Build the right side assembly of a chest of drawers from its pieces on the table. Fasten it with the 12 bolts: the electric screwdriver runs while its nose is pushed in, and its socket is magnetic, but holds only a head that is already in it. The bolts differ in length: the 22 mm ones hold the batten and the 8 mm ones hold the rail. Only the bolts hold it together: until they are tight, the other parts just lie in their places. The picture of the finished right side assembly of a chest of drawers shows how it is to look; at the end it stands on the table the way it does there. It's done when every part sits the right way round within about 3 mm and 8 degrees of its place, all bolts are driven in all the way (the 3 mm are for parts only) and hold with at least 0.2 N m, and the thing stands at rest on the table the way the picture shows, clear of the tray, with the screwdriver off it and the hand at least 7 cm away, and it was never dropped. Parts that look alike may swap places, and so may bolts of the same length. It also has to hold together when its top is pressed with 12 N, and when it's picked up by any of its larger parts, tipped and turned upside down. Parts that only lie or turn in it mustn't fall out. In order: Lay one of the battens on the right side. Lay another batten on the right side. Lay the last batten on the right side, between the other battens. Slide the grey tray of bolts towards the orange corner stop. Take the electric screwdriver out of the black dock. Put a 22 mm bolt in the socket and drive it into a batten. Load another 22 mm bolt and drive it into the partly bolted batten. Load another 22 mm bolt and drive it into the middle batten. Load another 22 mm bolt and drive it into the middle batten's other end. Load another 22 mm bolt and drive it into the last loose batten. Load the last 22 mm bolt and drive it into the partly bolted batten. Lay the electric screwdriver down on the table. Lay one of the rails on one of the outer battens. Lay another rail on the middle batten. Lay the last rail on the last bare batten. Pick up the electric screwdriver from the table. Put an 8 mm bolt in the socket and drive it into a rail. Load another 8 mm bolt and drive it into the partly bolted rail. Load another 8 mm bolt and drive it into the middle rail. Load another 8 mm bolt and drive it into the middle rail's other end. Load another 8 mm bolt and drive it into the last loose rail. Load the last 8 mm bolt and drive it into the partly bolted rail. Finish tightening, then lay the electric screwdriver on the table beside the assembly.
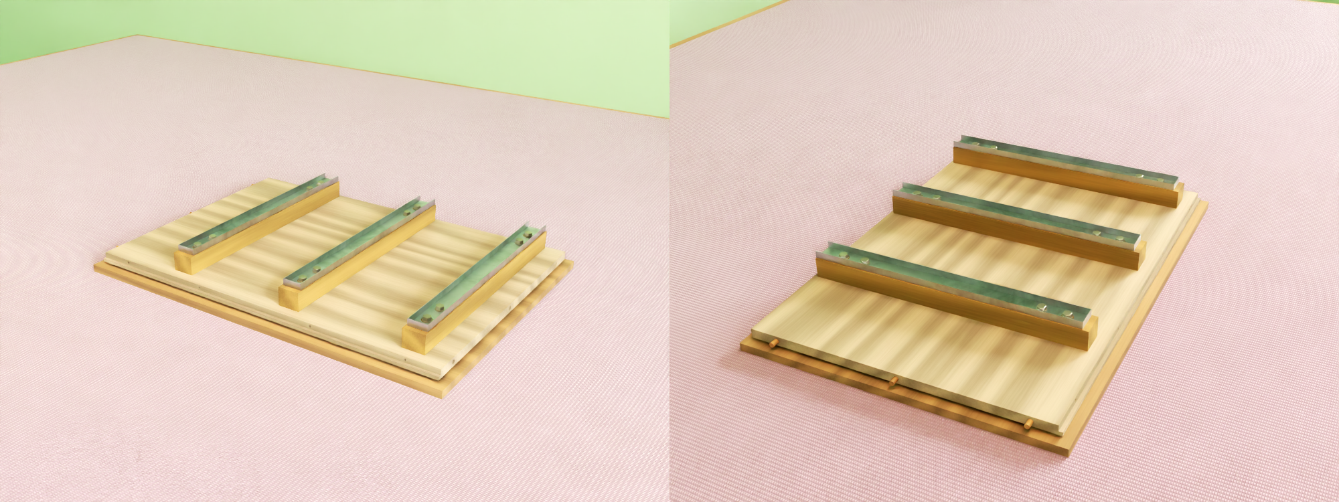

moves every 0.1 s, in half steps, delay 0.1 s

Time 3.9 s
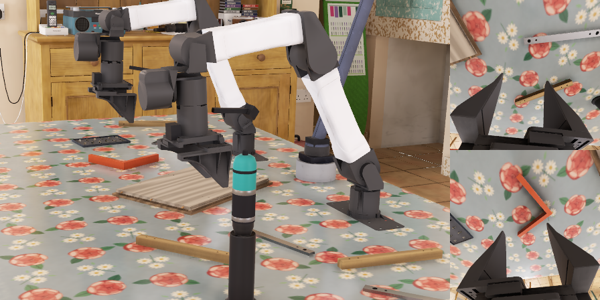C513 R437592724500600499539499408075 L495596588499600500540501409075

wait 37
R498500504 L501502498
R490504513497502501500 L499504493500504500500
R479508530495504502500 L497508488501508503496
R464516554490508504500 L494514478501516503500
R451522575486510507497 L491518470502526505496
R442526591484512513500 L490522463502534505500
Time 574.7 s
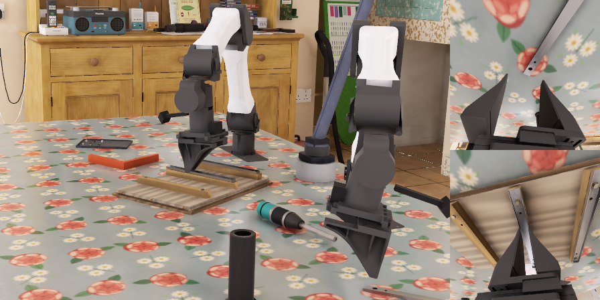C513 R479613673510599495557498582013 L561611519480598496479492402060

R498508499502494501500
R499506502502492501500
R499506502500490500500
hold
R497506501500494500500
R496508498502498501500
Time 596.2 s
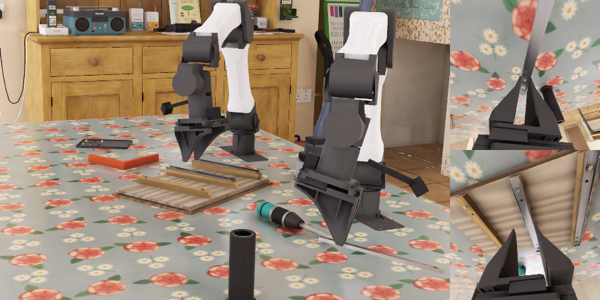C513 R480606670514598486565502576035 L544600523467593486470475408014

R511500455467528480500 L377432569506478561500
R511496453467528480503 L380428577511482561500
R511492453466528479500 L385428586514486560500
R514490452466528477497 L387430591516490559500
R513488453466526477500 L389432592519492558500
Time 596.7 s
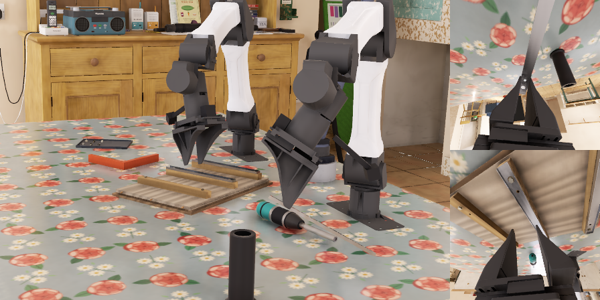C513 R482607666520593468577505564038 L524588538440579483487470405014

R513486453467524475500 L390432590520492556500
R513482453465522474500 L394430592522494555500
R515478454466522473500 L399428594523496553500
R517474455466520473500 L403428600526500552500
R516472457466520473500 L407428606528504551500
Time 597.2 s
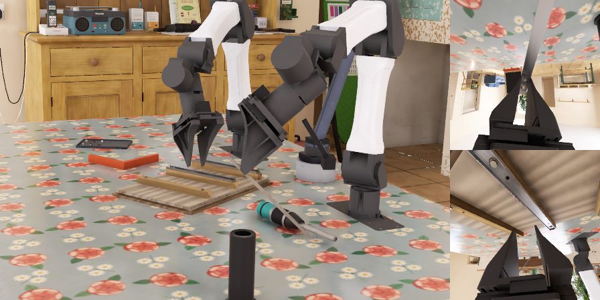C513 R483606661525583451586504552034 L506578557420559490496479402014

R515468459465518470504 L417428614532508548500
R515466461465516470500 L427426621534510547500
R516462463465514470500 L441424629537514546500
R517458466466512468500 L452426634540518545500
R519454471466510468500 L464426635541522541500
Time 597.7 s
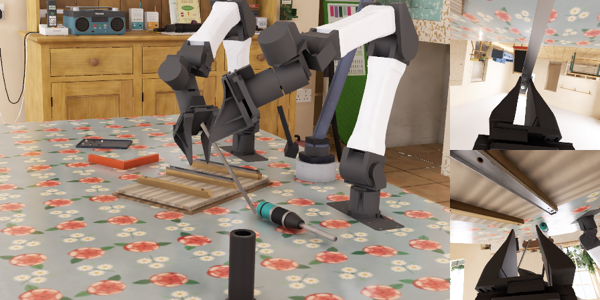C513 R485603656531570435591498541038 L493568580407538504493495400014

R520450474464508467500 L475424635543526538500
R522446479464506467503 L483428636542528535500
R522442483465504465500 L491434638539532532500
R524438489465500465496 L499448636536538528500
R528436495465498465497 L505458631531542529500
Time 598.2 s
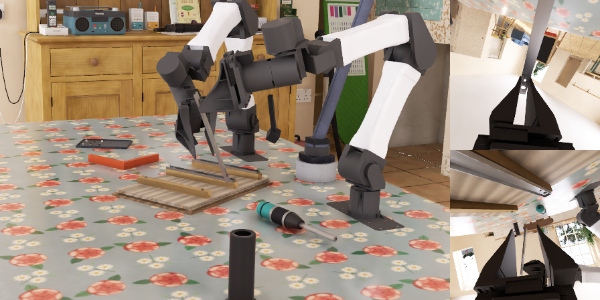C513 R488598655537552423592488536041 L489558605405516525477515404014

R532434503467494466500 L511466627527546529500
R535432510467490466500 L519470623523548527500
R536430517467488466500 L530468624519550528500
R540432528468484467500 L543470623516552529500
R543434536471480470500 L557476622514552528500
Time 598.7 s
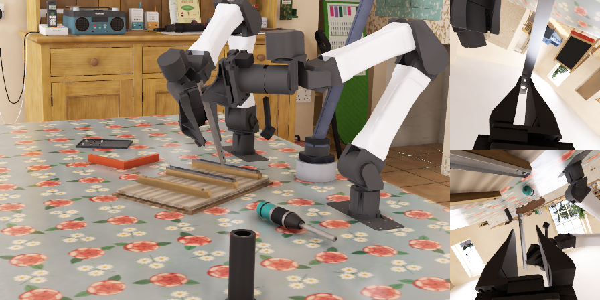C513 R492590657545531416589477539038 L491556629414499551451527417014

R544438540472478473500 L568482620515552526500
R539448541476478479504 L572480607512550523500
R534458538481480483500 L569478588510544522500
R525466528 L555478560507534518500
R516474518489488495497 L540482539
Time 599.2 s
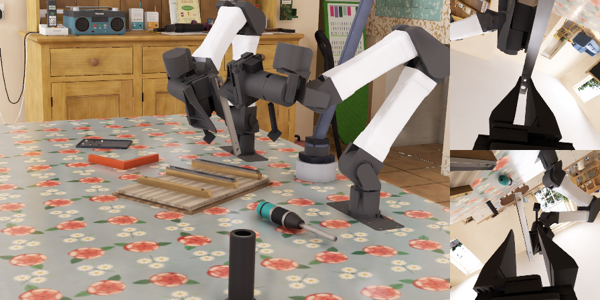C513 R499583663555512418581469550042 L502557650434486573426527438014

R511480509
hold
L509492504
L507496503502504501500
hold
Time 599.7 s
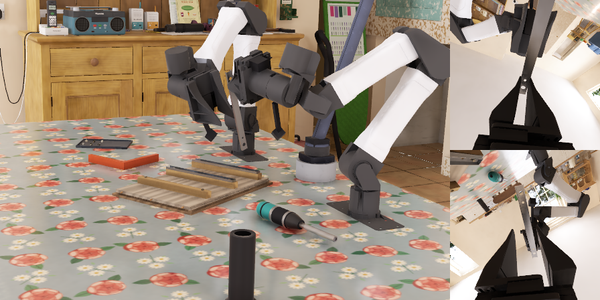C513 R501580665559508420578470554039 L506555654441481578420524445014

hold
hold
hold
hold
hold
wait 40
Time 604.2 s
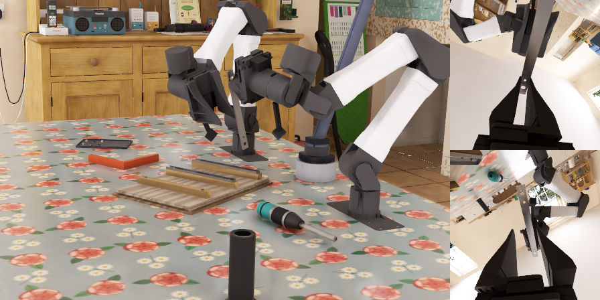C513 R501580665559508420578470555039 L507555654442481579419524446014

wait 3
R506498496
R509500489
R517500481
R523500473500500500495
R526496465
R525494463498504499493
R519494465
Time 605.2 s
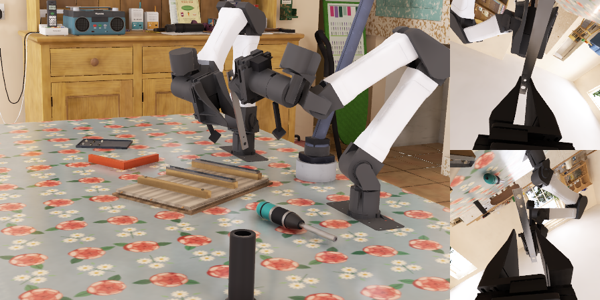C513 R505580663561508421576469557034 L507555654442481579419524446014

R513496469
hold
R499494482
hold
hold
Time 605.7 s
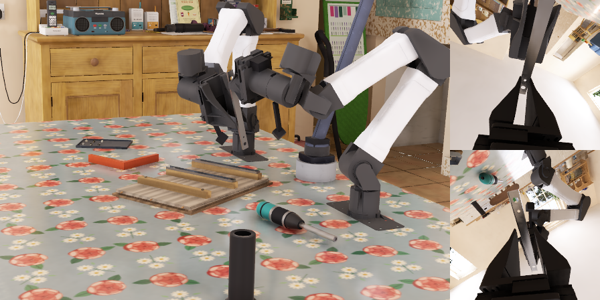C513 R508580658561507421577469556030 L507555654442481579419524446014

hold
hold
R498498495
hold
hold
hold
hold
R500496496
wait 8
R497496497499502502470
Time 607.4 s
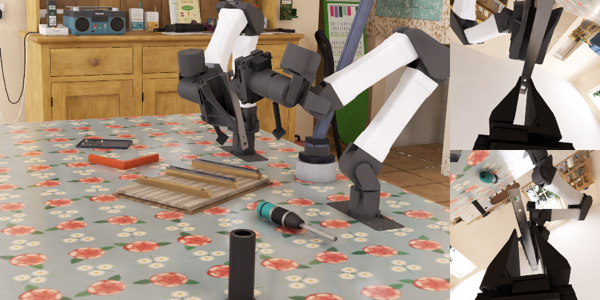C513 R508580658560507420577469556030 L507555654442481579419524446014

hold
hold
hold
hold
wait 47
L502498501500502500526
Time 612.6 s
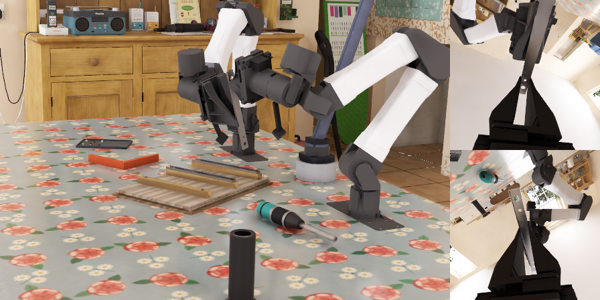C513 R508580658560507420577469556014 L507555654442480579419524446014

hold
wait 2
R497498497 L504498502
R494498498 L509498495499500502500
R492498499 L516500487
R494498499500502500500 L524506473
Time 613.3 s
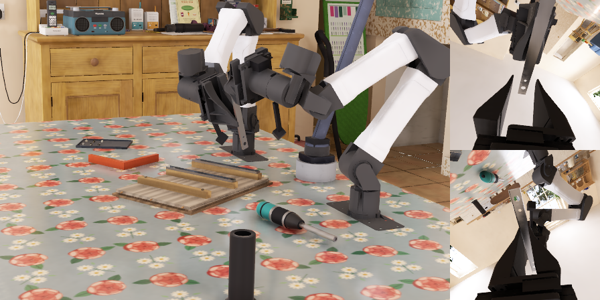C513 R508580658560507420577469555014 L507554654442481579419524446040

R495500502503502497500 L525514463498502499500
R494500504509506493500 L515520459495502496500
R491502507516508487500 L499526462490502493500
R487502510524514480500 L472534473485500489500
R481504514533518473500 L447550482480498485500
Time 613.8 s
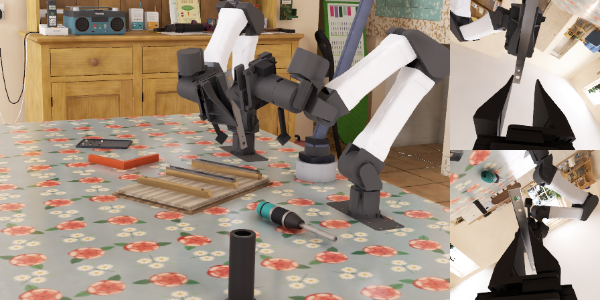C513 R507580658559508419578468554014 L508557646438483577422525443040

R480506517539522469500 L429572489474496480500
R478508521543524464500 L424596494470494474500
R480512522546526463500 L432610495464494472500
R481514524547528461500 L445616496461496470500
R483512525548528459500 L458612497457496469500
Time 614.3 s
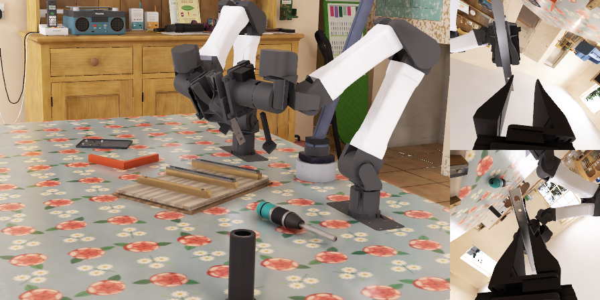C513 R503580661551514415577448538014 L497566645438498578424524440040

R486512529548528459500 L468606497457494469500
R487512529548528459500 L477598492457490469500
R489512532548528459500 L482592486455488468500
R490512535547530461500 L486584481454486470500
R491512537547530461500 L490578476453486472500
